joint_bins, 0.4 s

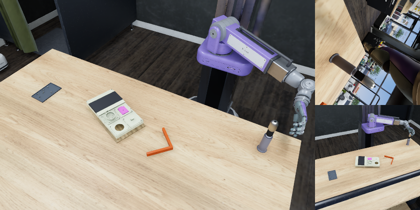R joints -65 83 72 -72 -66 3, 492 455 144, 70 -64 -31, 63 76 -15, 0, tips 64 95 80, 23 89 110, 5 93 116, -14 87 111, -32 77 96. Torso joints 558. Base. Camera 1427 284 1021, -63 -33 -71, -47 88 1

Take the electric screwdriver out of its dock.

128 138 126 132 124 117 0 128 128 128 128 128 128 128 128 128 128 128 128 128 128 128 102 128 128 128
